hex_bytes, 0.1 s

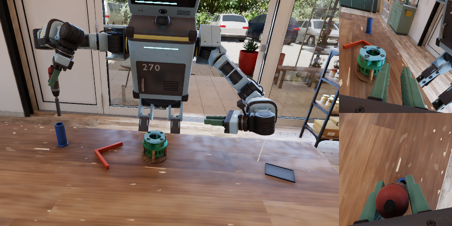R -461 304 858, -43 88 -21, -45 -1 89, 32. L 178 405 785, -89 20 40, 40 -3 91, 18. Base. Camera 609, 2 44 90, 100 -5 0

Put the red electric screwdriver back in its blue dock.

7C680F88F7FD81782DFE0800800800800800800D4F800800800
